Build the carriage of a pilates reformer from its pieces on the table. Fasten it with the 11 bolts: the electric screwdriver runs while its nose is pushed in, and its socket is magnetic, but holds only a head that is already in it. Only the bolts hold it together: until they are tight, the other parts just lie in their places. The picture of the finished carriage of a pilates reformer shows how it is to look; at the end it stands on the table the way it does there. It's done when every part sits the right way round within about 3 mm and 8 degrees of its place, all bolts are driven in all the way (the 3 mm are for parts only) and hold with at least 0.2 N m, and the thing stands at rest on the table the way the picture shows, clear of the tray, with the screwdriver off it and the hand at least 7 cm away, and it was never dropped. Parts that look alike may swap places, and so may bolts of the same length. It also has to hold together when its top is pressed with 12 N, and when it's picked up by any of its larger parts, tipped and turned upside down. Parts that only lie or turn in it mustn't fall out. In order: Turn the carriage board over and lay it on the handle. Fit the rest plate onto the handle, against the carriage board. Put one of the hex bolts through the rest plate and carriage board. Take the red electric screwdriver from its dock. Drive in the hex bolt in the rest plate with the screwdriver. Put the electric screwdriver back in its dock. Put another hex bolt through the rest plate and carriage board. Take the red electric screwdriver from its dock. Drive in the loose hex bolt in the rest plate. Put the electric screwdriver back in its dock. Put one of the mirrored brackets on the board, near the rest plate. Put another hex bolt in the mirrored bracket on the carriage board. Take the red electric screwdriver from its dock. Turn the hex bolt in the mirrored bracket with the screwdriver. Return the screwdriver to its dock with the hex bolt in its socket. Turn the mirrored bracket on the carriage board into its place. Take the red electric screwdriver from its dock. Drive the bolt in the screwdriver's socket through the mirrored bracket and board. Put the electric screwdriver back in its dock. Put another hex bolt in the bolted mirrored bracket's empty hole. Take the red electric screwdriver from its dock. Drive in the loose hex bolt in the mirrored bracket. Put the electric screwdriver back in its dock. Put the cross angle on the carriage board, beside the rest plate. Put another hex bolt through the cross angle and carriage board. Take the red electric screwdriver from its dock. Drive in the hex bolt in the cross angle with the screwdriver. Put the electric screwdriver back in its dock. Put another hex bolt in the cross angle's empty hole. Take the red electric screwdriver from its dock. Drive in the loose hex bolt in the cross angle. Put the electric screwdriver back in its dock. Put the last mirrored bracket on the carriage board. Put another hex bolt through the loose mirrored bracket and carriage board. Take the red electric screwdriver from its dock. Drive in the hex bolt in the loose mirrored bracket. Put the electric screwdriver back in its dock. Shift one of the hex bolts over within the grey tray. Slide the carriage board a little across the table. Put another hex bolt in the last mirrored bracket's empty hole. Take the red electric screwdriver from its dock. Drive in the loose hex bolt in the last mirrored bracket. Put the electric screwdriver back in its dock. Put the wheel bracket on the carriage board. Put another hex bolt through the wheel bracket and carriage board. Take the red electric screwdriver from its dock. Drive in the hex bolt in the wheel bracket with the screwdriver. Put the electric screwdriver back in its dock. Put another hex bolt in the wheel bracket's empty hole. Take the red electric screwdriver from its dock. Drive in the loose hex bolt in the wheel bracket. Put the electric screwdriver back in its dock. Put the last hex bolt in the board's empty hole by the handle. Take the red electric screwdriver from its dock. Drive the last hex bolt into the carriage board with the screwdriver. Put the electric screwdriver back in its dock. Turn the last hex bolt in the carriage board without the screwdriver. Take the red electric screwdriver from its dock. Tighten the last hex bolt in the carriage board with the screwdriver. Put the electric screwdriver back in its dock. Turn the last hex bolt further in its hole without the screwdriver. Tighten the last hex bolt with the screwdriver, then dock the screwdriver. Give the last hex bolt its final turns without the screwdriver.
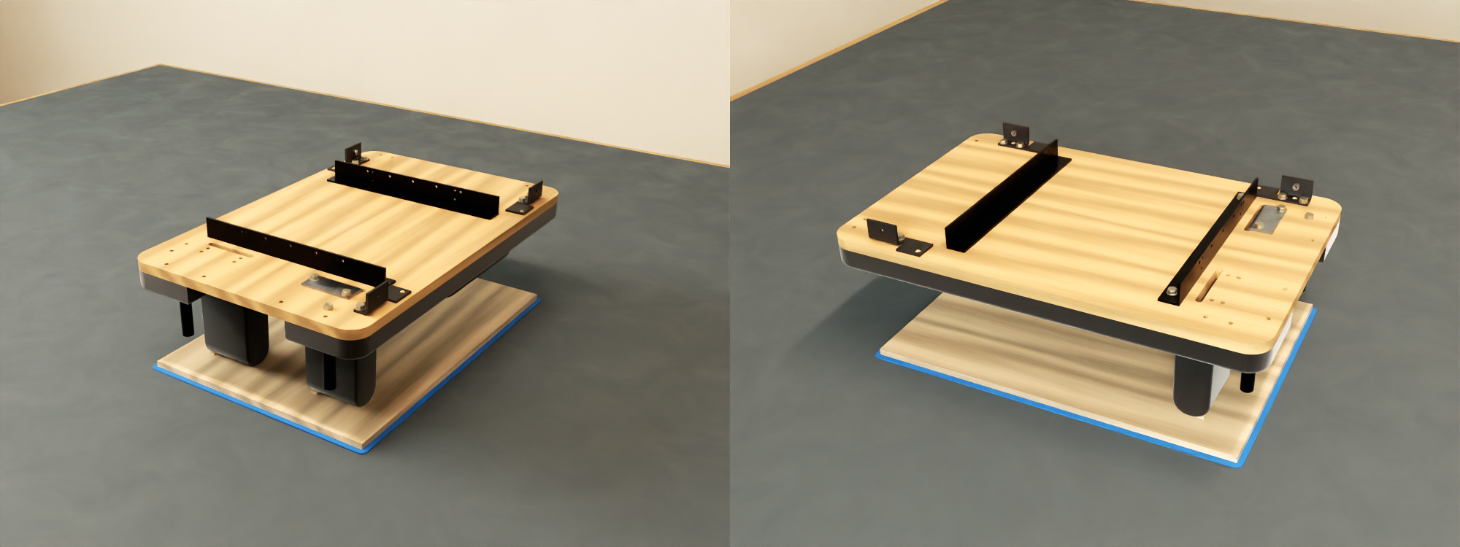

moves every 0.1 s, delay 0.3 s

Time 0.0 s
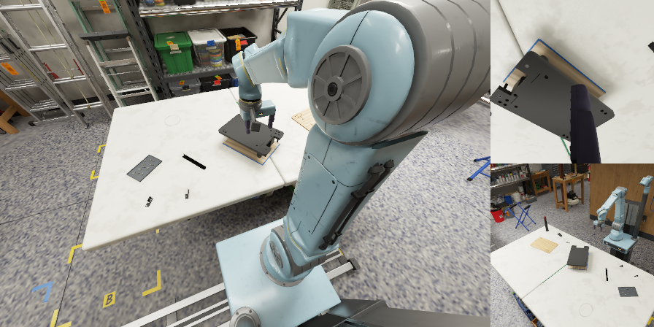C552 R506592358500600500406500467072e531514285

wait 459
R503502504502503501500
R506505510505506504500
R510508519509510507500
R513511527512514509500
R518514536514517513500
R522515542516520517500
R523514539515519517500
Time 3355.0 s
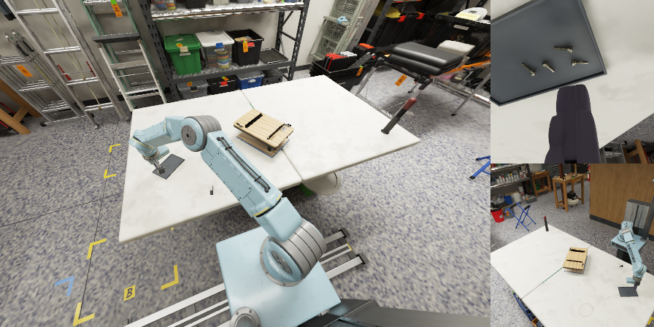C552 R392663376483598513439500421000e469580343

R500510500
R500507500
R500504500
R500503500
R500502501
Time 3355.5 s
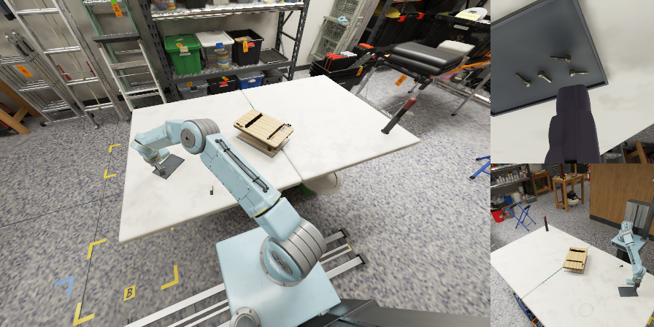C552 R391668376483598513439500421000e468583343

R500501501
hold
hold
hold
hold
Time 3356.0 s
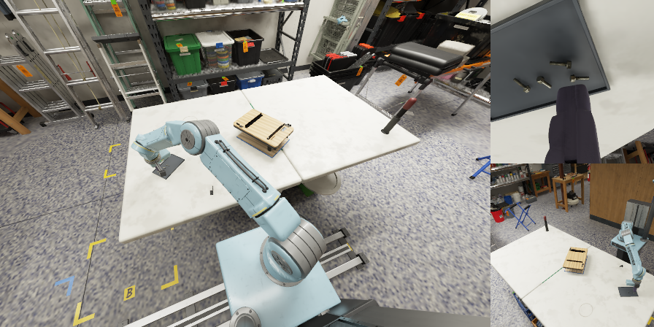C552 R391669377483598513439500421000e468584343

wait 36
R500501500
R500503500
R500504500
R499504500
R499504500
R500504500
R500503500
R500503500
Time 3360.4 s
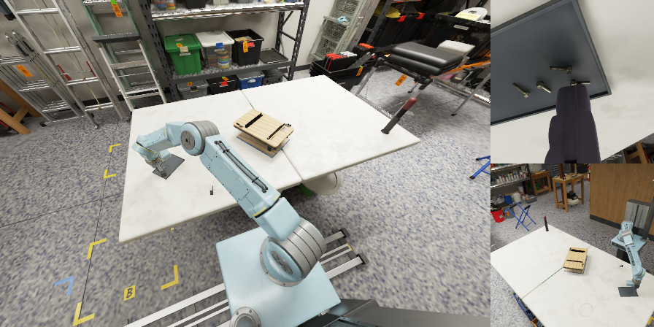C552 R391670377483598513439500421000e467585343

hold
R500501499
R500501499
R501501500
R501501501
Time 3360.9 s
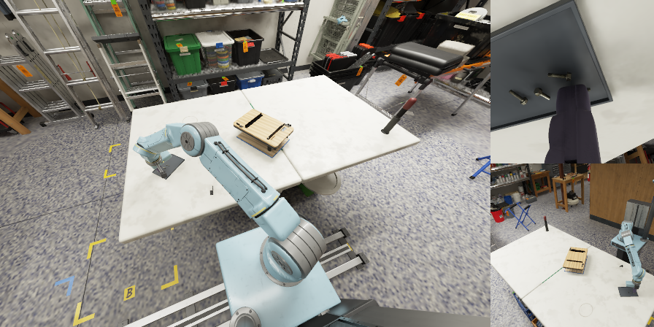C552 R391672377483598513439500421000e467586343

R500501500
hold
R500501500
hold
hold
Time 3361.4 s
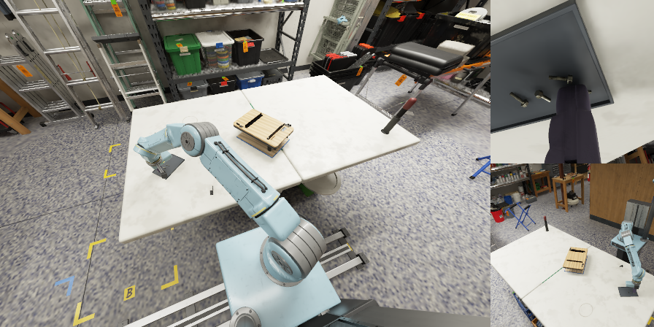C552 R391673376483598513439500421000e467586344

hold
hold
hold
hold
hold
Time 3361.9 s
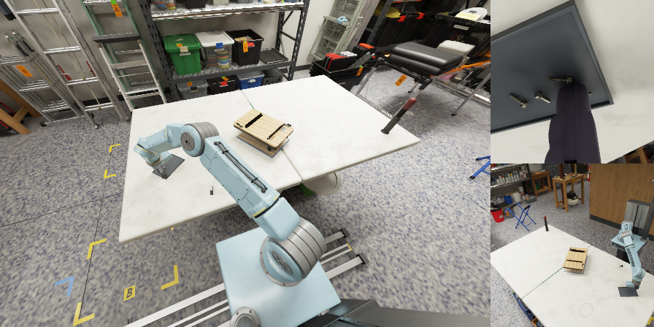C552 R391673376483598513439500421000e467586344

hold
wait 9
R502500499
R504500497
R505500496
R504500497
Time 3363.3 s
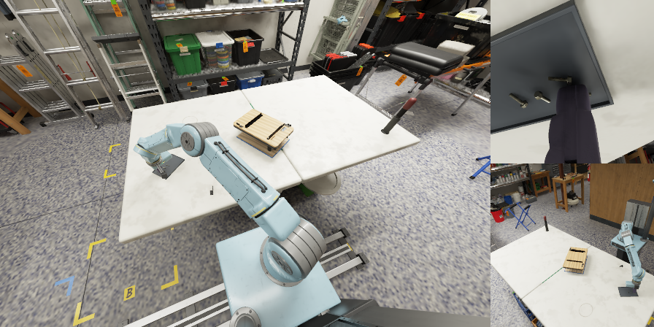C552 R391673376483598513439500421000e467586344

R502499498
R500498499
R500500500
R500501501
hold
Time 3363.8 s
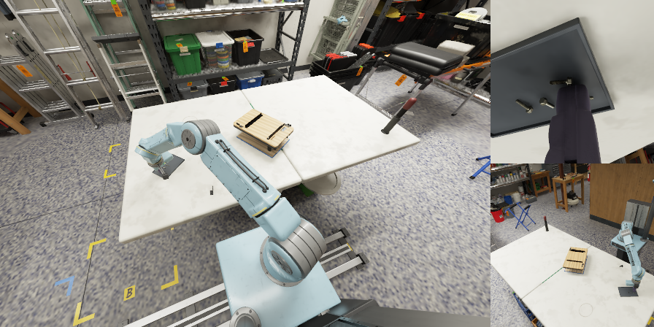C552 R393673375483598513439500421000e468584344

hold
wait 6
R499500499
R499499499
R499498500
R499496501
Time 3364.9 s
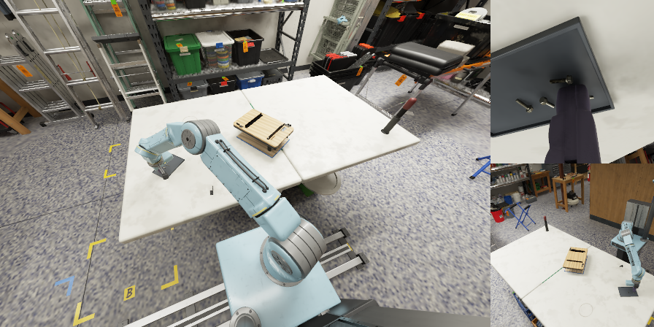C552 R393673375483598513439500421000e468584344

R498495501
R499493500
R499492500
R500494500
hold
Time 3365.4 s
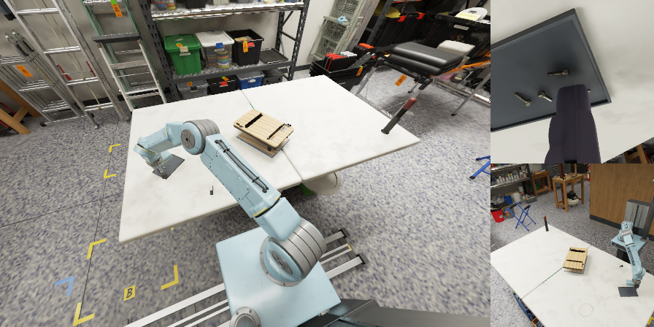C552 R392671375483598513439500421000e468584343

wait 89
R500499500
R500494500500499499500
R501489499501497499500
R501491499505491497500
R502496500509485493500
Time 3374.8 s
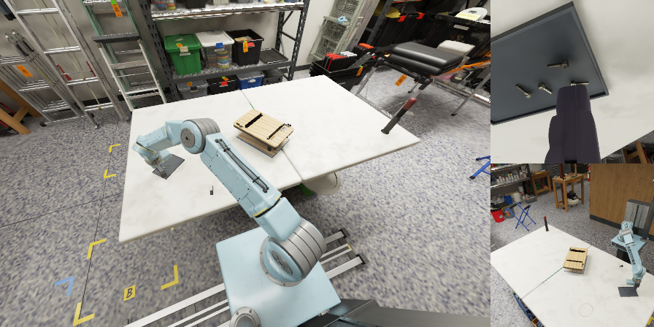C552 R392669375483598513439500421000e468582343

R502499500512480490500
R503499500513477488500
R503499500513475486500
R503500499514474484500
R503500499513474483500
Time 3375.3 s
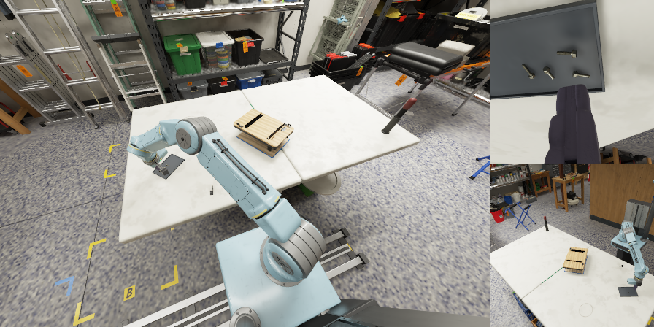C552 R393666375489597522458516411000e466579339

R503499499512474482500
R503499500512476481500
R502499500511476480500
R502499499510477478500
R503498499509478477500
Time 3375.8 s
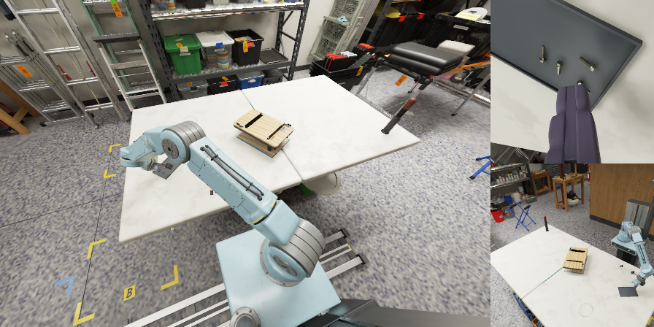C552 R395665375502590543513542410000e459577330

R503498498508479476500e489507486
R503499499508480476514
R503500499507480475511
R502499498507482474500
R502499499506485476500
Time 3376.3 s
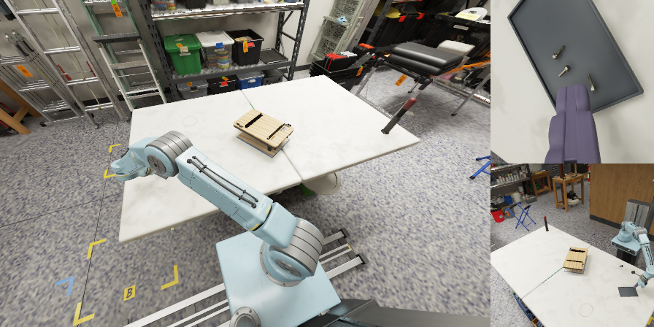C552 R396664374515577562565539435000e452580321

R501501499504487480500
R501506500503491486500
R501512500502496491500
R500513499501498496500
R501509499500499499500
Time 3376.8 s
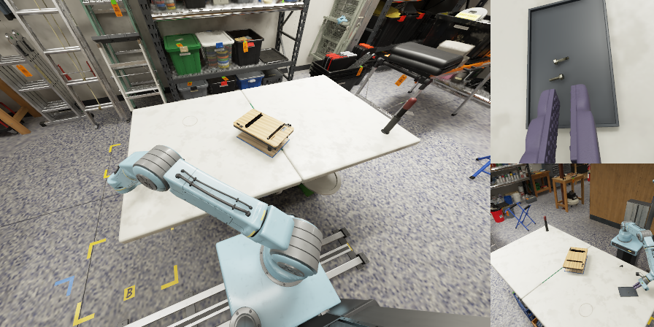C552 R397664374524561576593508465011e446584313

R501506500
hold
R500501500
R501500500
hold
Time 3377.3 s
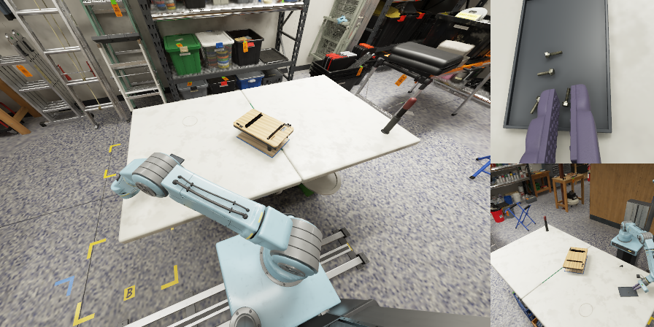C552 R397669374525557578595500469011e444589312

R500500500
hold
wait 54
R500500500500501500500
R499500500500504500500
R498501500500507500500
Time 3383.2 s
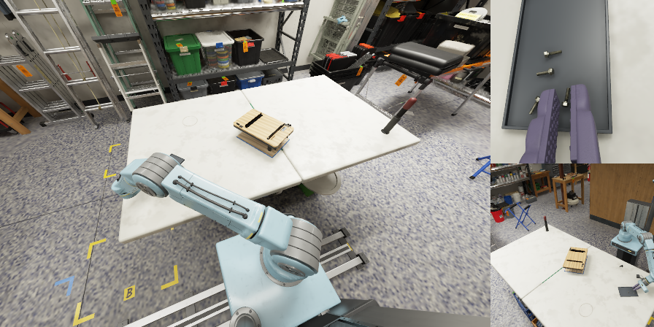C552 R397670374525557578595500469011e444589312

R498501499500509500500
R499501499500509500500
R499500500500509500500
R499501500500509500500
R498501500500509500500
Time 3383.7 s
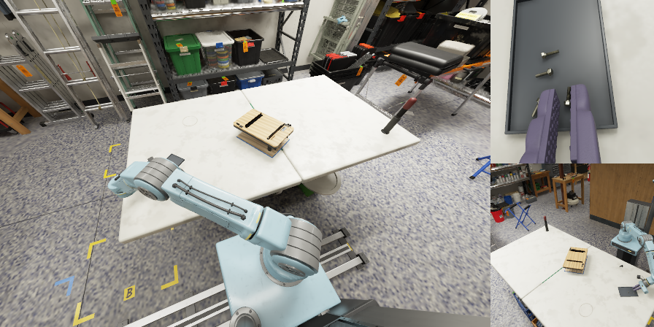C552 R397670373534558575591500459011e443594312

R498501499500509500500
R499502500
R500503500
R500503500
R499503499
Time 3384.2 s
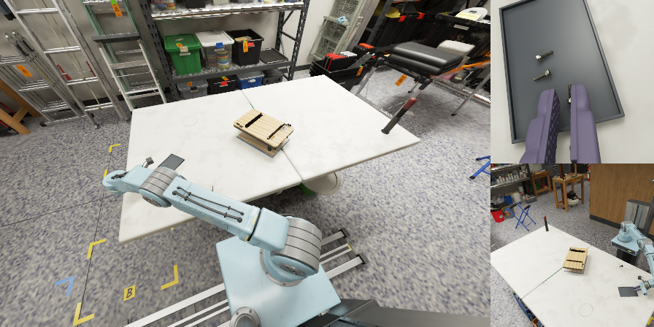C552 R396670373545558568583500444011e441604311

hold
R500502500
hold
R500502500
hold
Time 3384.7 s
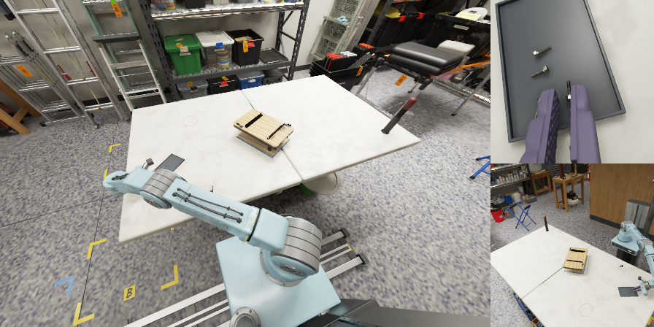C552 R396672373545558568583500444011e440607311

R499502500
hold
R500502500
R500500500
hold
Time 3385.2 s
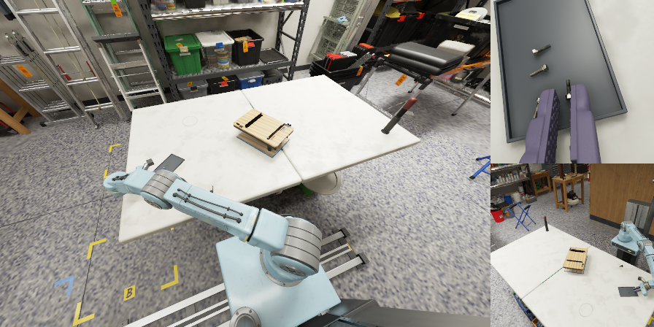C552 R395673373545558568583500444011e440608311

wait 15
R501500501
R502500502
hold
hold
R501501500500500500497
hold
